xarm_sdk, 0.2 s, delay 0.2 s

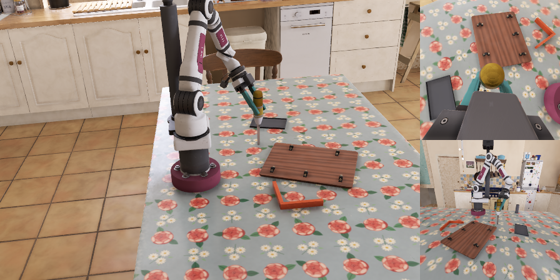R 253 211 152, 45 -36 -81, -64 -77 -1, 36. Camera 45 -1306 819, 1 89 -46, 100 -4 -7
arm.set_servo_cartesian([253.0, 211.3, 152.0, -179.5, -35.5, -39.8])
arm.set_gripper_position(384)

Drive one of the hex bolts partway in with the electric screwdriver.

arm.set_servo_cartesian([251.7, 212.7, 149.6, -179.2, -22.6, -39.9])
arm.set_gripper_position(374)
